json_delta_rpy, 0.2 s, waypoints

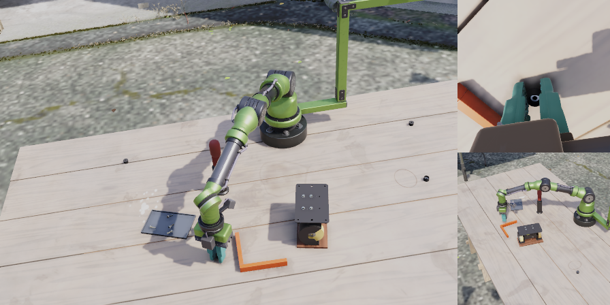R 521 -291 17, 0 0 -100, -50 -87 0, 16. Camera 1516 -245 1210, -77 2 -64, 11 99 -11

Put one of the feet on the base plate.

{"arm": {"position": {"x": 0.2, "y": 10.3, "z": 30.0}, "rotation": {"roll": 0.0, "pitch": 0.0, "yaw": 1.0}, "grip": 0.00}}
